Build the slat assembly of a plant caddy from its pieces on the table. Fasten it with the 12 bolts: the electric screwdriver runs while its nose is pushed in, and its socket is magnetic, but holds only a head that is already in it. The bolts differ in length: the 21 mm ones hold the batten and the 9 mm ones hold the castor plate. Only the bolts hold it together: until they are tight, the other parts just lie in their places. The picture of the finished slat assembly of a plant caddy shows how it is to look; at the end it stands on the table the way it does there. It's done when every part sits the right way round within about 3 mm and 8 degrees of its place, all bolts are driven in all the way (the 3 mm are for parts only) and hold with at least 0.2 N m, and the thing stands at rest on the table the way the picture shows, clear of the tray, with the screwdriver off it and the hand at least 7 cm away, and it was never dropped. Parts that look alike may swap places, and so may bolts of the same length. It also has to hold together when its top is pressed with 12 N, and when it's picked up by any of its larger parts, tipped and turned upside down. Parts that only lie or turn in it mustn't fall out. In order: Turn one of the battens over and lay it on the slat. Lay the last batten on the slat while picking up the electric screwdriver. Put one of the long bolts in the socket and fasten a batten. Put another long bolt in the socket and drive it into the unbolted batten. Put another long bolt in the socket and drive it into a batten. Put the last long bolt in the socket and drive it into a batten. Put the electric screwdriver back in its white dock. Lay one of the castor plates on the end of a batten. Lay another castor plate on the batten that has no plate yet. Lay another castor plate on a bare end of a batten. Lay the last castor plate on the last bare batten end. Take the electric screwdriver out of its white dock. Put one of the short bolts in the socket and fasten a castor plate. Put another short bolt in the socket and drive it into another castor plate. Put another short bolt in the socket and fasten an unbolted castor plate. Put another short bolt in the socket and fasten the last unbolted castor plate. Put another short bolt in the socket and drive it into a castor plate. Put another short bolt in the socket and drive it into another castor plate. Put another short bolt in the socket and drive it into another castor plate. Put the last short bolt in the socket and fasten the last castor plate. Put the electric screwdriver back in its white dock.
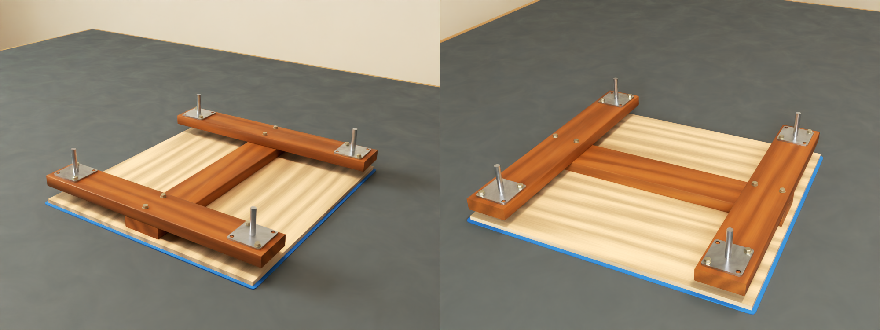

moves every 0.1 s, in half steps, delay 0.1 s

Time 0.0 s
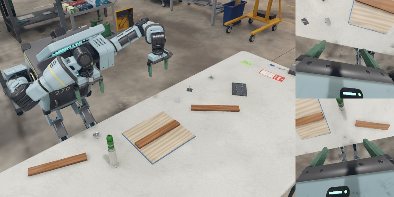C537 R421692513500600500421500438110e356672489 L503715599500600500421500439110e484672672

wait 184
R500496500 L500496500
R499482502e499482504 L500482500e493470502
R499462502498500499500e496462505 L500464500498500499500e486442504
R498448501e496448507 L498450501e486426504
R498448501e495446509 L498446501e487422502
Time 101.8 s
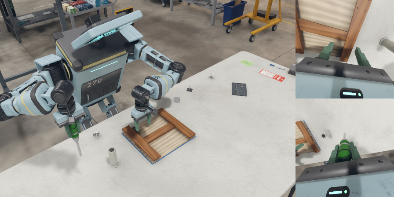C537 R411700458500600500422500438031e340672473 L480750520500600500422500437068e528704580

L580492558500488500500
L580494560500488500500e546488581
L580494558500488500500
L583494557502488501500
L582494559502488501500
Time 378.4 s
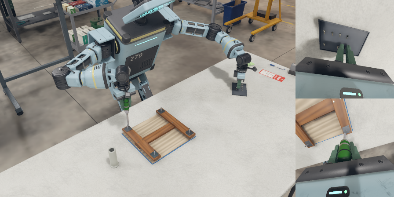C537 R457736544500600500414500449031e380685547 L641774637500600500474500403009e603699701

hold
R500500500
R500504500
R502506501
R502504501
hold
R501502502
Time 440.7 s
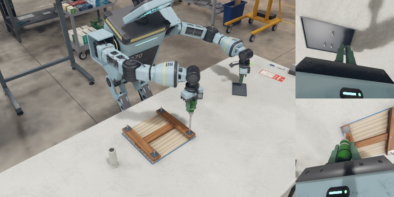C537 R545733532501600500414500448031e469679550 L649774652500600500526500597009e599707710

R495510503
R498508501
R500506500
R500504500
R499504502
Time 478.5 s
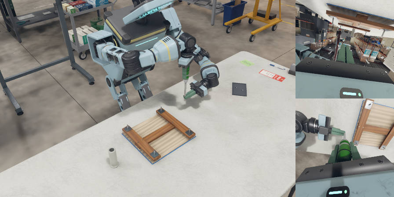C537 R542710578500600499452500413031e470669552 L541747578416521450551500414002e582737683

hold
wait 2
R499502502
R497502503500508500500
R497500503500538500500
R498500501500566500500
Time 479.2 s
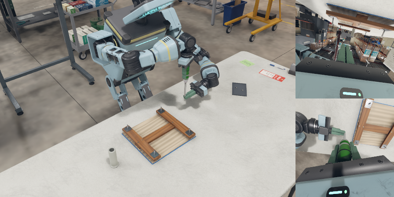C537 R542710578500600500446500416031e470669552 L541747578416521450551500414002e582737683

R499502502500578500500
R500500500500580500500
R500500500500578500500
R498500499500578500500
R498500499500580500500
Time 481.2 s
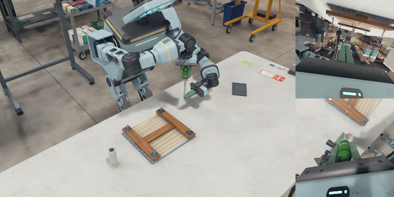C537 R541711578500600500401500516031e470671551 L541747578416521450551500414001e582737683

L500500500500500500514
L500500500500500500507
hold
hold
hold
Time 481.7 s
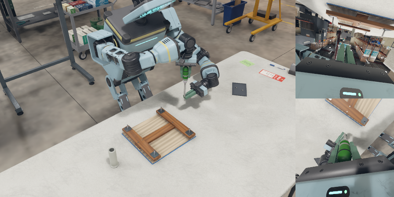C537 R541711578500600500401500516031e470671551 L541747578416521450551500414005e582737683

R500498500
R500490500
R500478500e501480504
R500476500
R500486500
hold
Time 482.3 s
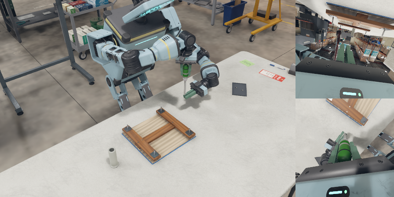C537 R541707578500600500401500516031e470668552 L541747578416521450551500414005e581736683

hold
hold
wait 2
R496496493500498500500 L510496507500500500504
R489490482500496500500 L530492518
R478492462500492500500e469478484 L549492530492502491500
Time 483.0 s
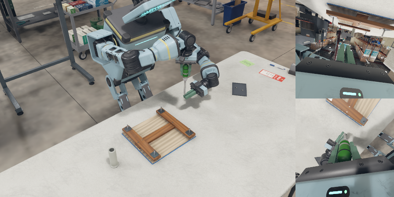C537 R541707578500600500401500515031e470668552 L542747578416521450551500414006e582736683

R467502438500486500500 L562496538480506477500
R458510420500482500500 L568502544466514460500
R454516413499482502500 L567514546453524442500
R454514411499482502500 L569518546443532432500
R456512413500482500500 L567520548443536432500
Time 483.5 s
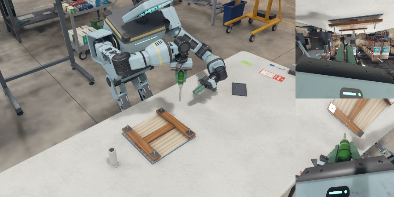C537 R532708560500600500400500502031e458667545 L559747589419534452537465414009e587731691

R454512413500482500500 L567520548445542433500
R454510413500480500500 L567520548448548432500
R454512413499480502500 L569518546449552434500e522472524
R454512413498482501500e457502489 L569518546453556435500
R454512413498482499500 L569518548456560438500
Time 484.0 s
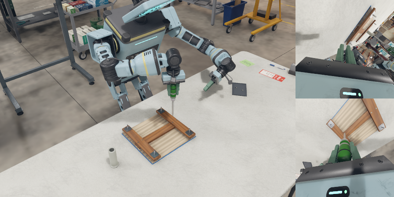C537 R520712536500600500401500484031e444671539 L577752602431560459467424444009e592724699

R456508411501482498500 L571514547458564439500
R454518411500482500500 L569520546463568443500
R454514411498480501500 L571518547467572444500
R454514413499480502500 L571518549470576447500
R453512414500482500500 L571516549474578448500
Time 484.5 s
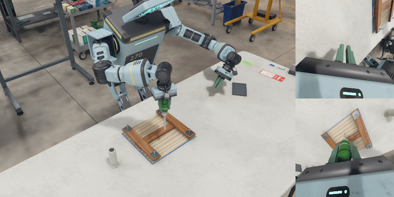C537 R507716511500600500406500466031e435673537 L596757616450581470414450510009e595718704

R455512415500482500500 L569518546478582449500
R456512413498480499500 L569516546483584453500
R464524426498482499500 L571514549486586456500
R474546450498488501500 L573514550491588460500
R485558473 L573516550497590461500
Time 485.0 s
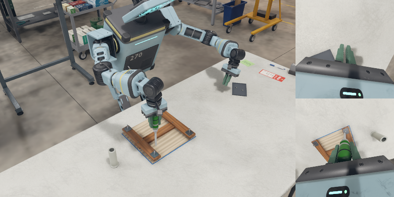C537 R495721488500600500413500451031e436675537 L616762629473595483438496579009e597712708

R497556491500498500500 L571514549501590463500
R501538498 L566518545504586468500
R501516502 L559528541506576475500
L542538527505554483500
L519546512505524491500
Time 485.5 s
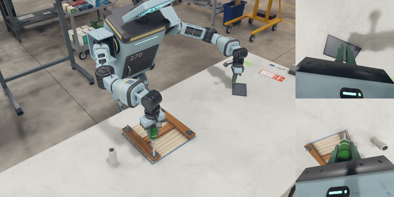C537 R493733484500600500414500448031e437680537 L634767642496600498515503599009e598708710

L504540501
L498520499500500500500
hold
hold
R500498500
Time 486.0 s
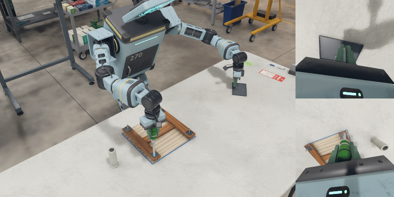C537 R493733484500600500414500448031e437680537 L637775644500600500525500597009e597711710

hold
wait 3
R499504502
R499510504
R499510504
R499506502
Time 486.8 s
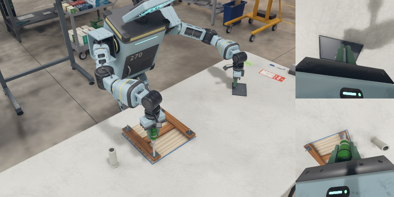C537 R493734484500600500414500448031e436681537 L637775644500600500525500597009e597711710

R500504500
R500504500
R500504500
hold
R500500500
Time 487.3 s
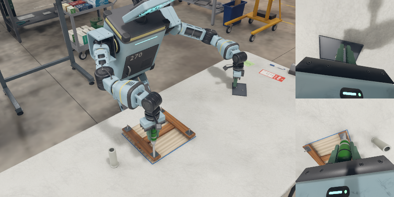C537 R493736485500600500414500448031e436682537 L637775644500600500525500597009e597711710

hold
hold
hold
hold
R500502500
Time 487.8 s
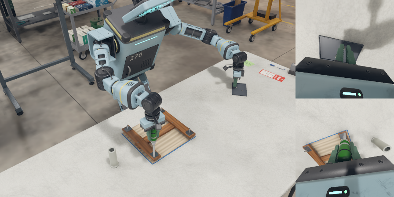C537 R493736485500600500414500448031e436682537 L637775644500600500525500597009e597711710

R500506500
R500510500
R500514500
hold
hold
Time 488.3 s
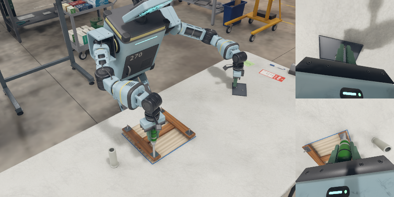C537 R493737485500600500414500448031e436682537 L637775644500600500525500597009e597711710

hold
hold
hold
hold
hold
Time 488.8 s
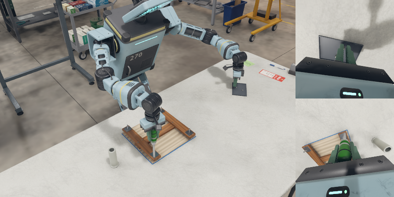C537 R493737485500600500414500448031e436682537 L637775644500600500525500597009e597711710

R500510500
hold
R498512499
L502502501
L502506501
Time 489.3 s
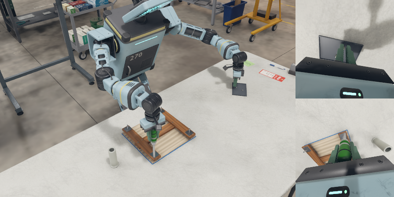C537 R493738485500600500414500448031e436683537 L637775644500600500525500597009e597711710

L502508499
R500510500 L501510498
R500512500 L501510498
L501510498
L502510499
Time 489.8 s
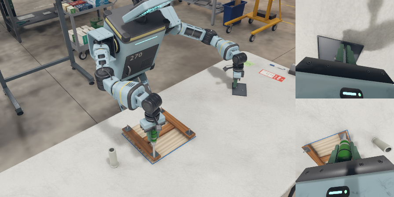C537 R493738485500600500414500448031e436683537 L637777644499600500525500597009e597711709

L502510501
R500512500 L500510500e503498503
L498510499
L501508498
L501500498
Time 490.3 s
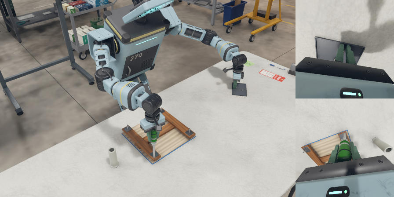C537 R493738485500600500414499448031e436683537 L637779644500600500525500597009e598712709

hold
hold
hold
hold
hold
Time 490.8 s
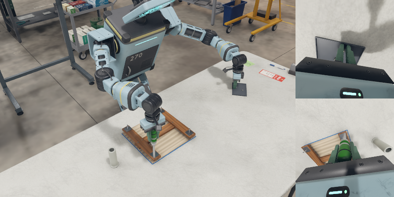C537 R493738485500600500415499448031e436683537 L637779644500600500525500597009e598712709

L500500500500500500491
hold
R500512500
hold
L501502498
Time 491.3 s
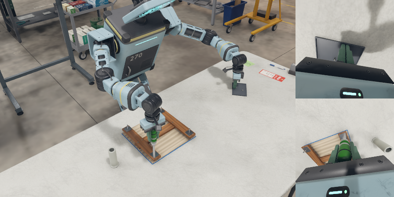C537 R493738485500600500414500448031e436683537 L637779644500600500525500597002e598712709

hold
R501512498
hold
hold
R500512500
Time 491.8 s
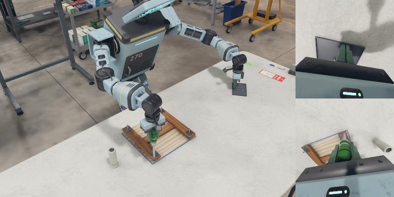C537 R493738485500600500414500448031e436683537 L637779644500600500525500597002e598712709

R498502499
R498486501
R490482512
R479482527
R484488537
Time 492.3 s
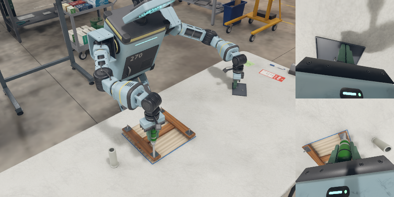C537 R493737486500600499414500448031e433683536 L637779644500600500525500597002e598712709

R506496535
R520502529
R525504522
R517504514
hold
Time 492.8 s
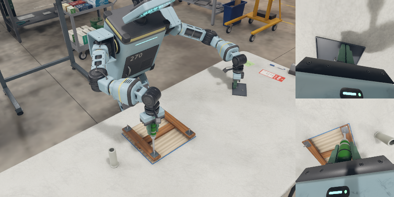C537 R494736494500600500414500448031e429683536 L637779644500600500525500597002e598712709

hold
hold
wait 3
R502502501
R502504501
R502506501
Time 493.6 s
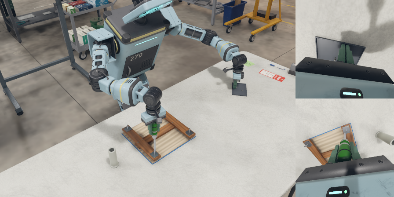C537 R495736495500600500414500448031e429683536 L637779644500600500525500597002e598712709

R500506500
hold
hold
hold
hold
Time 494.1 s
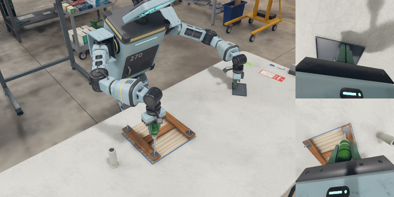C537 R495737495500600500414500448031e429683536 L637779644500600500525500597002e598712709

hold
hold
hold
hold
hold
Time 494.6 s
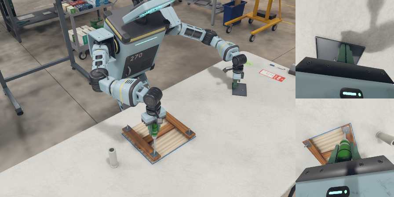C537 R495737495500600500414500448031e429683536 L637779644500600500525500597002e598712709

R500502500
hold
R501502502
hold
R498502501
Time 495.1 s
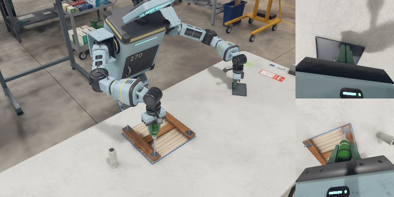C537 R495737495500600499414500448031e429683536 L637779644500600500525500597002e598712709

hold
R498500499
R498500499
R501500498
hold
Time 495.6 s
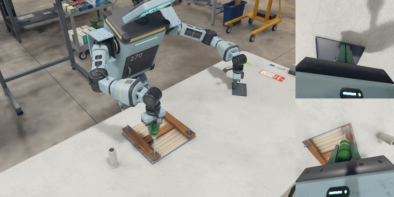C537 R495737495500600499414500448031e429683536 L637779644500600500525500597002e598712709

hold
R502502499
R502502501
hold
R499502502
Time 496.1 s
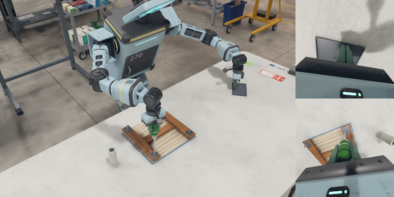C537 R495737494500600500414500448031e430683536 L637779644500600500525500597002e598712709

hold
R500502500
hold
hold
R500504500
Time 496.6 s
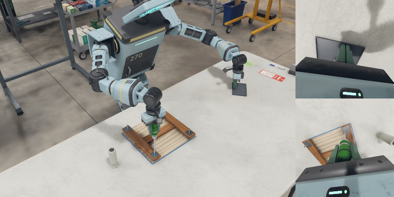C537 R495737495500600500414500448031e429683536 L637779644500600500525500597002e598712709

R500508500
R500512500
hold
hold
R500508500
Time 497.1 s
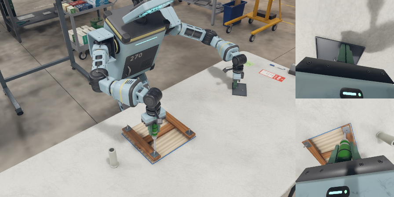C537 R495738495500600499414500448031e429684536 L637779644500600500525500597002e598712709

hold
hold
hold
hold
Re501528502
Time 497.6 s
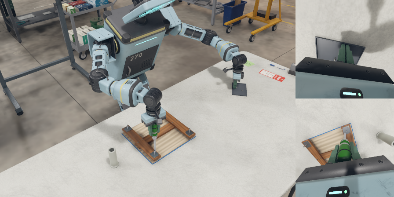C537 R495738495500600499414500448031e429684536 L637779644500600500525500597002e598712709

R500502500 L500494500
R500484500 L500474500
R501458502 L499452498498498499500
R503430505 L490438493498492501500
R509422517 L476438484498476508500
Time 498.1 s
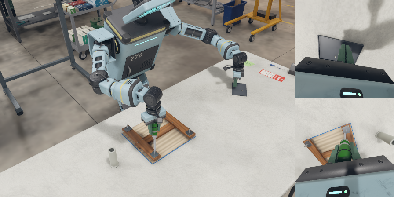C537 R495736495500600500414500448031e429685536 L637776644500600500525500597002e598710710

R523440541 L453458469494446519500
R536460561 L434478455494422527500
R544470574 L425488450496414532500
R546472581 L424488449500414535500
R548476584 L422488449505414539500
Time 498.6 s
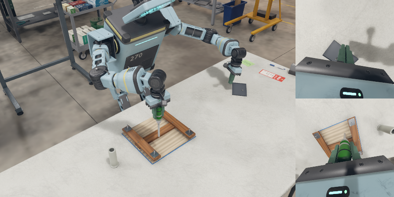C537 R502720507500600500414500448031e431680536 L623763635484598491471504596002e598710709

R548478584 L422488449509416540500e494518486
R549478584e532478506 L424488449512418541500
R548478584e533468508 L425488450516420545500
R548478584 L425486452521422548500
R548478584 L425484450525424549500
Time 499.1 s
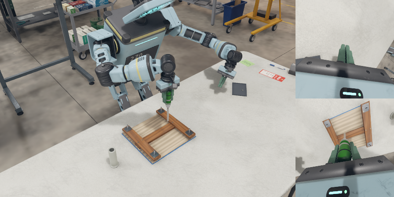C537 R513714528500600499414499448031e440675537 L604760622463590478417479552002e596716705

R546482583e544472514 L425488452528428552500
R546478581 L425486450532430554500e489526482
R548476582 L424484449535434555500
R550472582501500498500 L425482450539436558500
R548482582 L423490451542440561500
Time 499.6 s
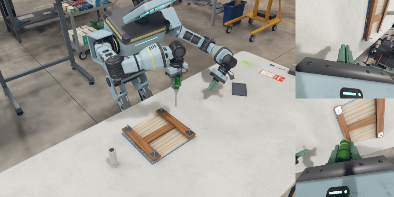C537 R528707554500600499414500448031e453668542 L582755606440572464432431475002e593723699

R548476582 L427484450544444560500
R546478581 L427484452548450563500
R539486571 L425484452549454565500
R524506545 L425482450551458564500
R511518520 L427482450555462565500e477522472
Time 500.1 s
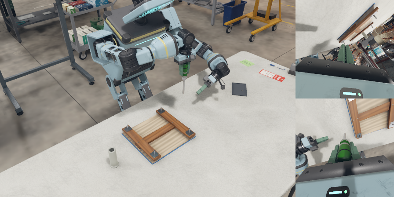C537 R540703576500600500414500449031e469665551 L561751592424548456502434425002e587732692

R503514505 L429484453555466565500
L436484457550472561500
R500500500 L447488467541482550500
L465492477529488534500
L485496489516494517500
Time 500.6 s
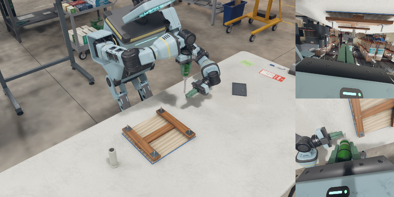C537 R541706578500600500414500448031e470666552 L543747580416524451549490413002e580738684

hold
L500500500
hold
hold
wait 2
R500504500500490500500
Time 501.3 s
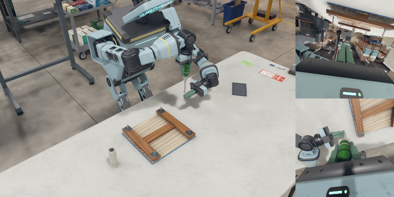C537 R541706578500600500414500448031e470666552 L541747578416520450551500414002e579739683

R500512500500476500500
R500516500500468500500
R499512502500466500500
R499508502500466500500
R502506501500466500500
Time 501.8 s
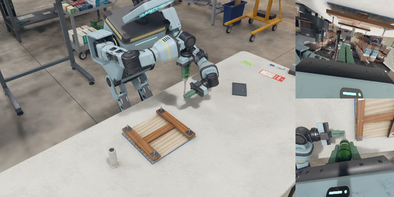C537 R541709578500600500430500429031e470668552 L541747578416520450551500414002e579739683

R500504500500466500500
R500504500500466500500
R500502500500476500500
hold
hold
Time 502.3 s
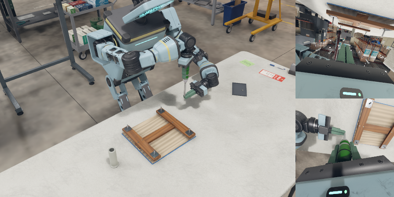C537 R541710578500600500451500413031e470669552 L541747578416521450551500414002e579739683

hold
R500502500
R500502500500516500500
R500502500500546500500
R500500500500570500500
R500500500500580500500
